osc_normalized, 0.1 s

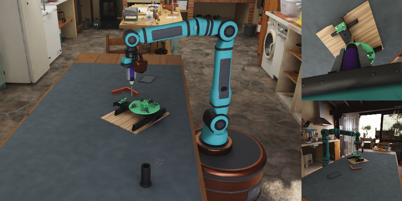R 594 164 223, 0 1 -100, -77 -64 0, 29. Base. Camera 379 1782 846, 6 -90 -43, -100 -7 1

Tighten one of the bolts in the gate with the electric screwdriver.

[0.059, -0.023, -0.027, 0.000, 0.000, 0.000, 0.99, 0.000, 0.000, 0.000]
